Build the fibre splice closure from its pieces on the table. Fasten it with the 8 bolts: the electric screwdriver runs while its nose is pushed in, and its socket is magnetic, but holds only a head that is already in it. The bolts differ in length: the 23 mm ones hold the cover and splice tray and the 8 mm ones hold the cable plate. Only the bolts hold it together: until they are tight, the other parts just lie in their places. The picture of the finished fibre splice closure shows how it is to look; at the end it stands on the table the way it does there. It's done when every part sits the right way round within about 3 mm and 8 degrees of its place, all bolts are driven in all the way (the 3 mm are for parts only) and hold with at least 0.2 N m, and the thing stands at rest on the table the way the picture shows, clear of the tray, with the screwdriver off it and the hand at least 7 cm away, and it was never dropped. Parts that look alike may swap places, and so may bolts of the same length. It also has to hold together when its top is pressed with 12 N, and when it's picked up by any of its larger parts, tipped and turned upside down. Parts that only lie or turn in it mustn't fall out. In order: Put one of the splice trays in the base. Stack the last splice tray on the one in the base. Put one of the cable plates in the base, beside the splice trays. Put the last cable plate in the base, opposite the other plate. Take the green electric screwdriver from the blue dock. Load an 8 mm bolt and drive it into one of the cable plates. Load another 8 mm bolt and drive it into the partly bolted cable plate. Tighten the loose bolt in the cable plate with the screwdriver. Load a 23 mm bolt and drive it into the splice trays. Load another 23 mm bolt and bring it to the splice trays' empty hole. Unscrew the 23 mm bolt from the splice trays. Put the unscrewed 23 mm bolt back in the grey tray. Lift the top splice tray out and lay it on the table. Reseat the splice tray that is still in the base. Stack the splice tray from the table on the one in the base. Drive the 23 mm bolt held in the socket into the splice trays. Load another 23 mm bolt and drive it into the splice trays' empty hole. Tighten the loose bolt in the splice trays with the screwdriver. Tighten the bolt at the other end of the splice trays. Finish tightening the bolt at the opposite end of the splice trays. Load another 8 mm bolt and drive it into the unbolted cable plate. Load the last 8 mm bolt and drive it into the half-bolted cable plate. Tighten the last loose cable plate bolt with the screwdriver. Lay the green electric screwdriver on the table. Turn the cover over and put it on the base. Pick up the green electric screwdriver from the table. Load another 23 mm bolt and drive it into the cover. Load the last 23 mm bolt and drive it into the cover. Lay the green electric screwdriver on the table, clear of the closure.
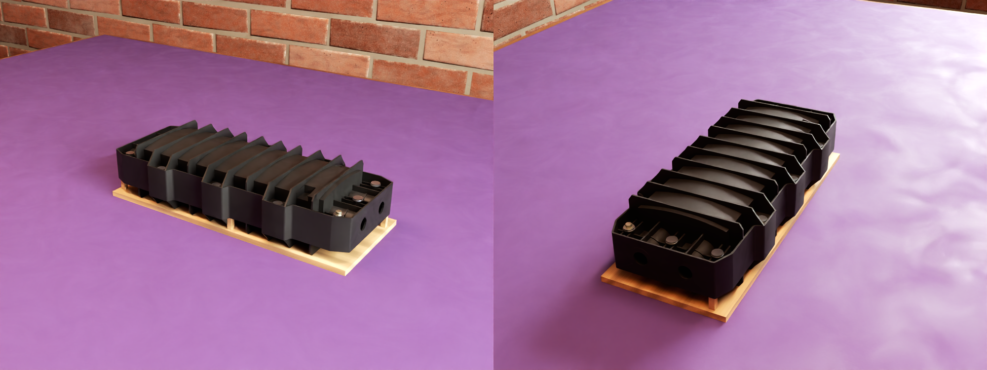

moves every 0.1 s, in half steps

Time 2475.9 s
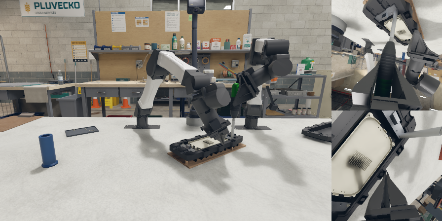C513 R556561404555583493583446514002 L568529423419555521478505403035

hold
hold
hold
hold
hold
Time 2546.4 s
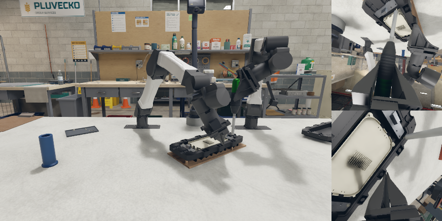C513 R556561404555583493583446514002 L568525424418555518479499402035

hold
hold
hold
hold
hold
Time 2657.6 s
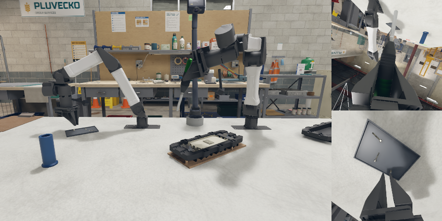C513 R382564475495600498491497400013 L520505431410528533471517406035

R508482508504376512500
R504482508504372512500
R500484508504370512500
R494484506504370512500
R490486504504370512500
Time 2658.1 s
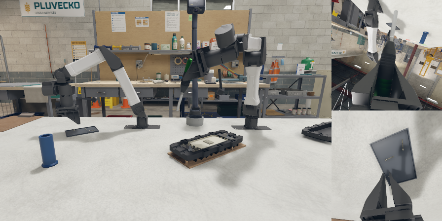C513 R384563477495600498555501416013 L520505431410528533471517406035

R486484498504370512500
R482484494504370512500
R478484488502372512500
R476484484502372512500
R474486478502372512500
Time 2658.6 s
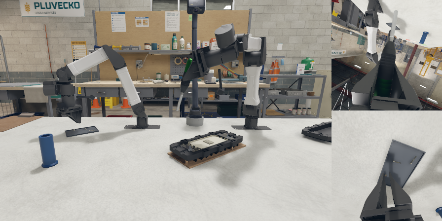C513 R383562477495600497595504471013 L520505431410528533471517406035

R475486472502372512500
R475486464502372512500
R475486458502376512500
R477488456502384512500
R481492454500398512500
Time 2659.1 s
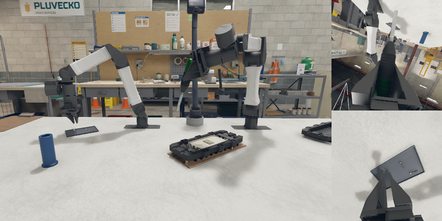C513 R380562472495600497593506536013 L520505431410528533471517406035

R487496460498418512500
R493504466498440510500
R498520476498462502500
R504530484498480498500
R504526488498488496500
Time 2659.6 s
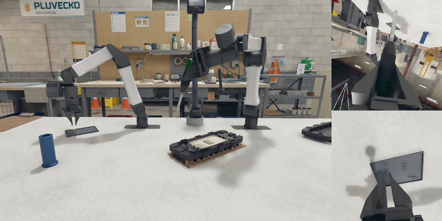C513 R380564469496600497580505560013 L520505431410528533471517406035

R504524490
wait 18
R502520490498496498500
hold
hold
hold
hold
hold
hold
hold
hold
hold
hold
hold
hold
hold
hold
hold
hold
R506514500500510496500
R508504516502532494500
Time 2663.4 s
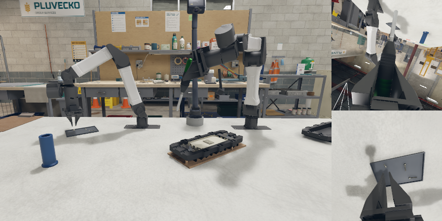C513 R380564469496600497580506560013 L520505430410528533471517406035

R512500526504558494500
R517500534502584494504
R519498534502604494500
R519498536502620494500
R521498534500628494500
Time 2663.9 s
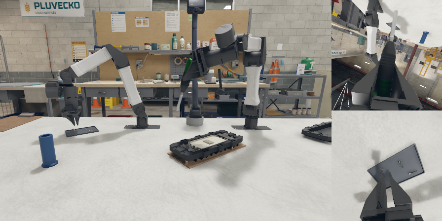C513 R382564473496600497597505526013 L520505430410528533471517406035

R523498530500632494504
R526498524500632494497
R524496518500632494500
R520496510500632492500
R518496504500632492500
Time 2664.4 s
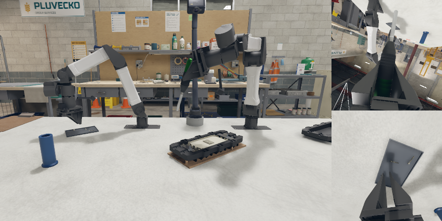C513 R385563476496600498590503457014 L520504430410528533471517406035

R514496500500632494500
R510498496500630494500
R504498492500630494500
R498498490500630492500
R490498490500630494500
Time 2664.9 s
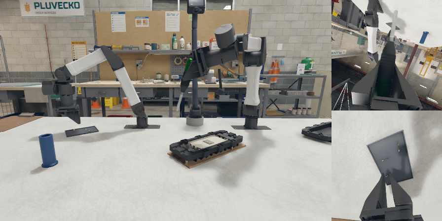C513 R385562475495600498542500409014 L520504430410528533471517406035

R486500490500630494500
R482500490500624494500
R476504492500616494500
R472514495500598496500
R474528500500576498500
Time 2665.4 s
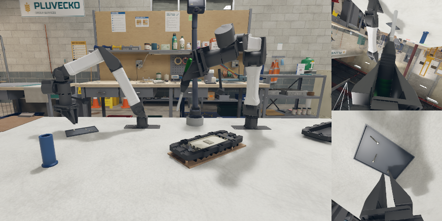C513 R382562474495600498484497401014 L520504430410528533471517406035

R480534504502552498500
R486536508504530498500
R490534508504516498500
hold
R496526510
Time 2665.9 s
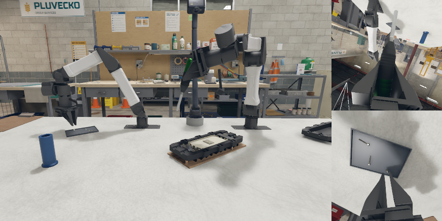C513 R380564473495600498461497408014 L520504430410528533471517406035

hold
hold
hold
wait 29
R498526506502498498503
R494534496498484502500
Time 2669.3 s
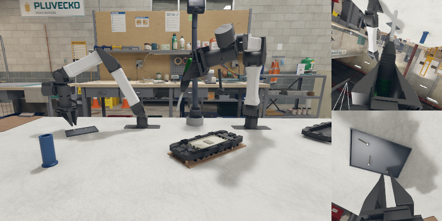C513 R380564473495600498460497408017 L520504430410528533471517406035

R492542490496470502495
R492552488496466502500
R496558492498470500500
R500556494498480498500
R506548494498488496500
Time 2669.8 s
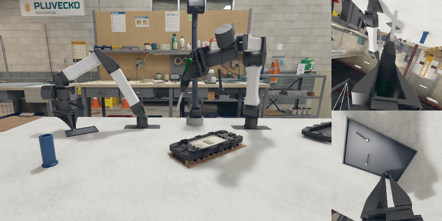C513 R379570473494600498472496404012 L520504430410528533471517406035

R506540496
R506534494498496496500
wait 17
R504526494498496496497
R504526494498496496505
hold
hold
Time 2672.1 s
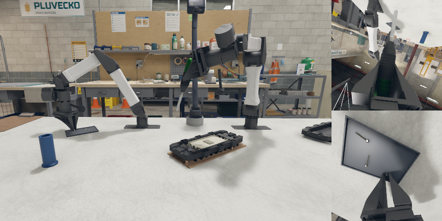C513 R379571473494600498472496404012 L520504430410528533471517406035

hold
R504526494496496496505
R504526492496496496505
R504526492496496496505
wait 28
R504524492
R502502494498500500500
R500474494498502502500
R500460494500502504500
R502452492500504504500
R508454488500504502500
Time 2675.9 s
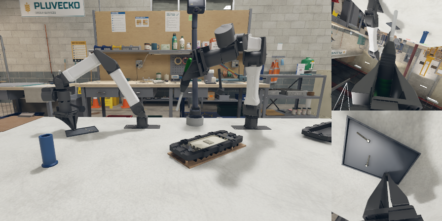C513 R380571473495600498473497404006 L520504430410528533471517406035

R516458482500504500500
R514464474500502502500
R511470472498500506500
R504474476
R502476484498502508500
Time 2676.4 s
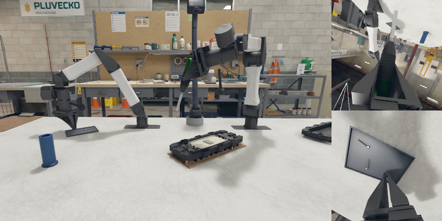C513 R382568471496600498473497404006 L520504430410528533471517406035

hold
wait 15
R504488494
R506506496500500498500
R508526498502500492500
R508536500502500488500
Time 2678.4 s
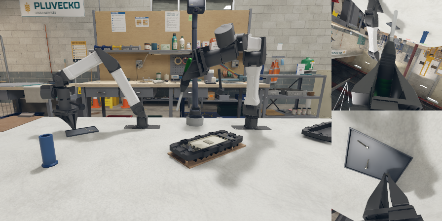C513 R382568470495600498473497404006 L520504430410528533471517406035

R510542500
R510540500502500488500
R506528498
hold
hold
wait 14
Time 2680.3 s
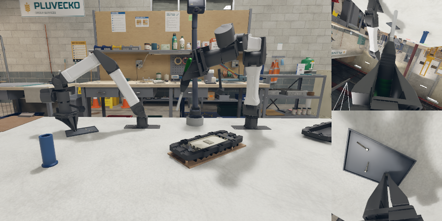C513 R382571470499600499473498404006 L520504430410528533471517406035

R502516498500500496514
R502516498500500496505
R502516498500500496495
hold
R502516498500500496497
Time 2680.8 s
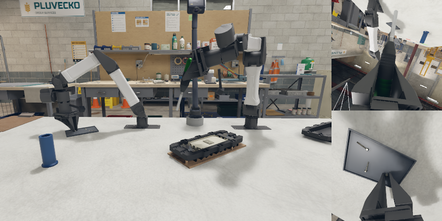C513 R382571470499600499473498404014 L519504430410528533471517406035

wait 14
R502512498
R502488500500498500500
R500462504500498502504
R496444504498498504500
R488430500494498508497
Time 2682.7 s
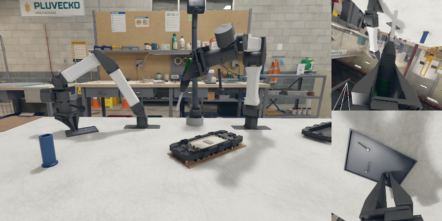C513 R383570470500600499472499404015 L519504430410528533471517406035

R478422500494498512500
R474430502494498514500
R478466504494498508500
R488504504496498502500
R496518502
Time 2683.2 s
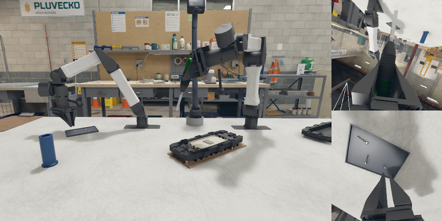C513 R379564471495600498472497404012 L519504430410528533471517406035

R498520500
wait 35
R496514498496502500500
R486506496494512508500
R482504494492518514500
R486512496492522514500
R494522498494520508500
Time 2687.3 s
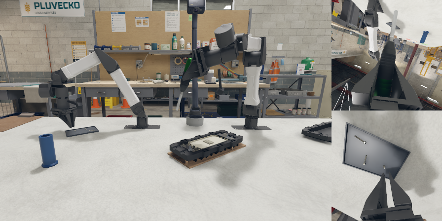C513 R379567471494600497469495405012 L519504430410528533471517406035

R500534500496512502500
R502540500498506498500
R504538500498504496500
R506534500
hold
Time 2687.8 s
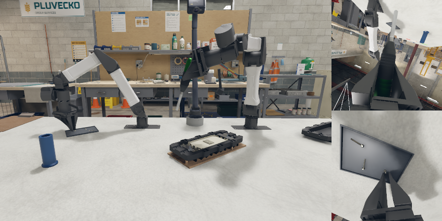C513 R380570471494600497466496406012 L519504430410528533471517406035

R504528500
hold
hold
hold
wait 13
R504524500498502496497
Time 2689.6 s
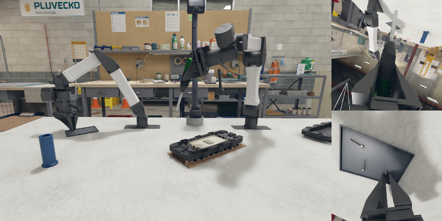C513 R380571471495600497466496406012 L519504430410528533471517406035

hold
R502524498496502496497
hold
R502524498496502496497
hold
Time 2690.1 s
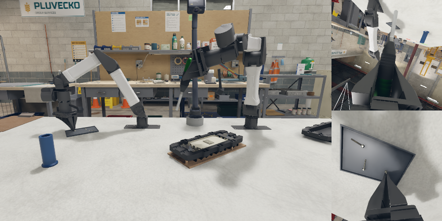C513 R380571471495600498466496406002 L519504430410528533471517406035

hold
R502524498496502496505
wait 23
R502524498498502496500
hold
hold
hold
hold
hold
hold
hold
R502520498
R502496496498502498500
R504466492500502500500
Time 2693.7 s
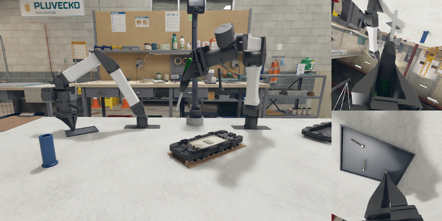C513 R380571471495600497466496406002 L519504430410528533471517406035

R508448486498502500500
R512434480494502498500
R513424464490504500500
R519420442484502502500
R542430415478502498500
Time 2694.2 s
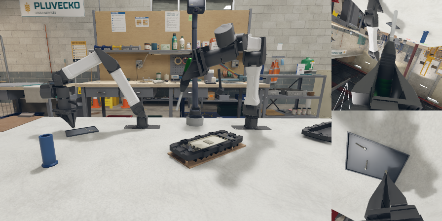C513 R382565468497600495466494406002 L519504430410528533471517406035

R564448393474500492500
R574462375470498489500
R582474365468496489500
R596484368468496483500
R602484374468496483500
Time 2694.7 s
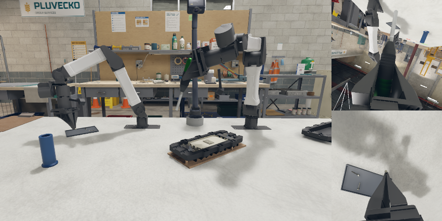C513 R395562447505598482470484406002 L519504430410528533471517406035

R604478380470498481500
R608474388470498481500
R614470394472498479500
R624470402472498477500
R630470410476496474500
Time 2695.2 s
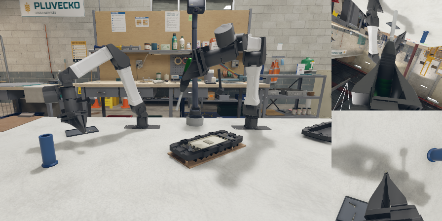C513 R416560429520594472474477406002 L519504430410528533471517406035

R633472418477496472500
R637470426479496470500
R643470439481496468500
R647468449485496466500
R647464459487496464500
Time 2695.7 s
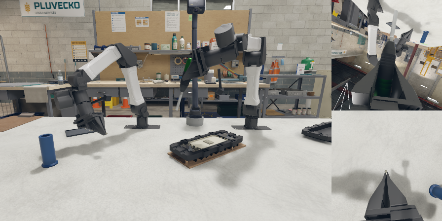C513 R443557419539586468476476406002 L519504430410528533471517406035

R647462469489496462500
R646462481493494460500
R648460493495494458500
R648458503499492456500
R646456517501492456500
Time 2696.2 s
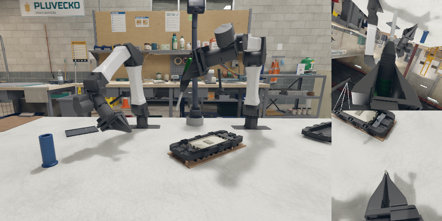C513 R470553419560575473480482404002 L519504430410528533471517406035

R644456529505492454500
R641456541509490454500
R639456551513490454500
R633456560519488454500
R627456570523486456500
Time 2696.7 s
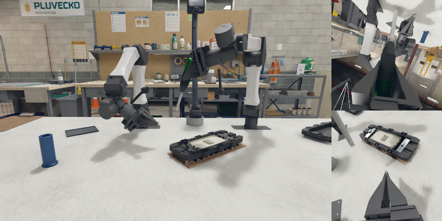C513 R496548429579560487488495401002 L519504430410528533471517406035

R611456578529486461500
R595458582533488465500
R571460569529490473500
R549464553522492480500
R532464527510496488500
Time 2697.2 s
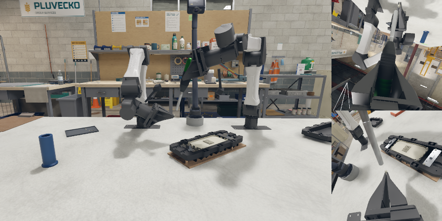C513 R511543441588547503499509400002 L519504430410528533471517406035

R518464508502498494500
R510470502498498496500
R506474498
hold
hold
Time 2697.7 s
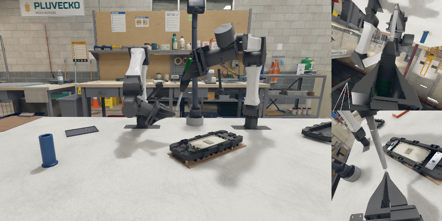C513 R512541441588547504500509400002 L519504430410528533471517406035

hold
R504482498
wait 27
R504482496502502494500
R504482494504504492500
R502482494504504490500
hold
R502486496500502492500
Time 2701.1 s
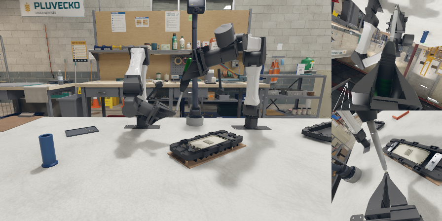C513 R512540441589545504499510400002 L519504430410528533471517406035

hold
hold
R502492498
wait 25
L490458504492508516500
R502490498500500494500 L494456504490506516500
R502486496498500494500 L498452504
R502484496498502492500
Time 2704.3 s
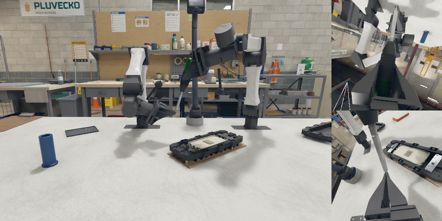C513 R513539441590544503499510400002 L519504430410528533471516406035

R502482496498502490500 L498454504
R502478494496502488500 L498460506492506512500
R504472492496502486500 L496468508494504510500
R504464492494502482500 L498478508496504508500
R506452490494502476500 L498488508498504504500
R508438486493504468500 L500502508502502500500
R508422484491504460500 L500514508504500494500
R508408480489506454500 L500524510508500492500
R508400478489506448500 L502532510510500488500
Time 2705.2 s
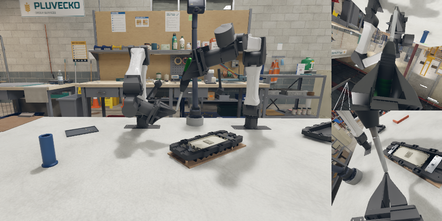C513 R513538441591541503499509400002 L519504430410528533471517406035

R506400478489506448500 L502534510
R506408480489506452500 L502528510508500490500
R504436486493504468500 L500510510504500496500
R502464490494502482500 L500492510500502502500
R502476494496502488500 L498482508496502506500
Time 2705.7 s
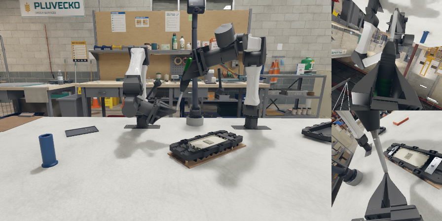C513 R513537441592540503499509400001 L519504430410528533471517406035

R502482496496500492500 L498474508494504508500
R502480494 L498474508
R502480494
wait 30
R502480494496502490515
R502480494496502490508
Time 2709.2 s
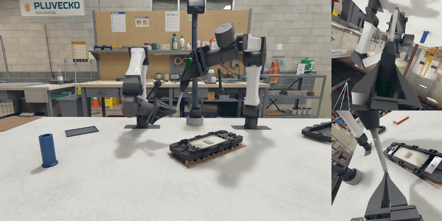C513 R513538441591541503499509400006 L519504430410528533471517406035

hold
R502484496
hold
hold
hold
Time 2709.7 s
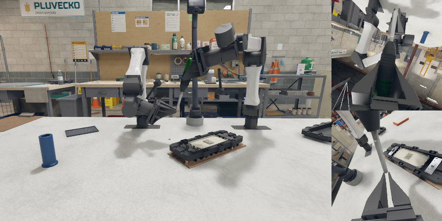C513 R513537441592540502499509400010 L520504430410528533471517406035

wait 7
R500490498498500496500 L498470506494504510500
R494500506498496502500 L498458506492504514500
R484506512498494506500 L498452506490506516500
R472508515500492508500
R462510513 L498452508
R458506507
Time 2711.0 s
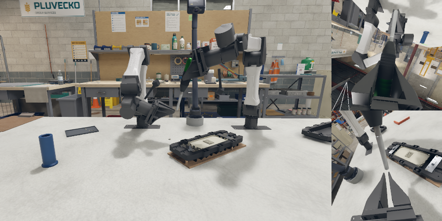C513 R510538441591541503499509400009 L520504430410528533471517406035

R462504503500496504500
R470500497502498502500
R480500496502500502500
R488500494
hold
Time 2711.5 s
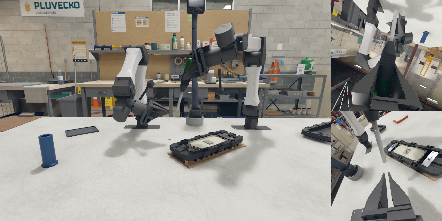C513 R505539441591542502498509400009 L520504430410528533471517406035

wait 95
R496500498
hold
hold
hold
hold
hold
hold
hold
hold
hold
hold
hold
hold
hold
hold
hold
hold
hold
hold
hold
hold
hold
hold
hold
hold
hold
hold
hold
hold
hold
hold
hold
hold
hold
hold
hold
hold
hold
hold
hold
hold
hold
hold
hold
hold
hold
hold
hold
hold
hold
hold
hold
hold
hold
hold
hold
hold
hold
hold
hold
hold
hold
hold
hold
hold
hold
hold
hold
hold
hold
hold
hold
hold
hold
hold
hold
hold
hold
hold
hold
hold
hold
hold
hold
hold
hold
hold
hold
hold
hold
hold
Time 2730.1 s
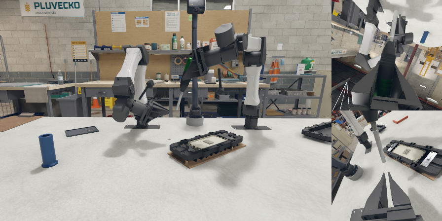C513 R505539440591542502498509400009 L520504430410528533471517406035

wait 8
R498496502 L498456506492506514500
R502484504502498500500 L498462504496504510500
R504474510502496502500 L498464500498502504500
R504470516498490506500 L504458490500494500500
R502470520488480514505 L514446476498480496500
R499480528474466524500 L535424461488464494500
